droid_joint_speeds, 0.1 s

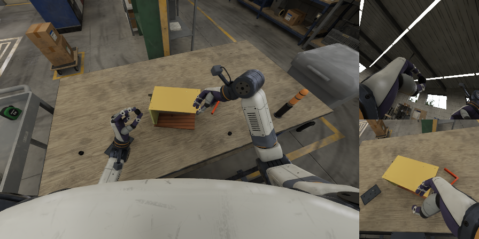R joints 23 20 -17 122 48 -100 56, 459 -78 268, -31 57 -76, 94 5 -34, 35, tips 15 22 124, 23 72 125, 6 72 125, -10 40 66, -21 39 59. L joints -19 12 -4 105 -4 62 76, 398 163 325, 45 -79 42, -25 -56 -79, 8, tips 15 -29 124, 17 -60 125, 6 -45 63, -10 -43 56, -22 -42 51. Torso joints 781. Base. Head 0 58. Camera 119 1 718, 53 0 -85, 0 -100 0

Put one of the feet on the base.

[0.11, -0.42, -0.19, -0.04, -0.01, -0.01, 0.37, 0.63, 0.000, 0.000, 0.000, 0.000, 0.000, 0.000, 0.000, 0.000, 0.000, 0.000, 0.000, 0.000, 0.000, 0.000, 0.000, 0.00, 0.00, 0.00, -0.01, 0.01, 0.00, 0.01, 1.00, 0.000, 0.000, 0.000, 0.000, 0.000, 0.000, 0.000, 0.000, 0.000, 0.000, 0.000, 0.000, 0.000, 0.000, 0.000, 0.000, 0.000, 0.000, 0.00, 0.00, 0.00]
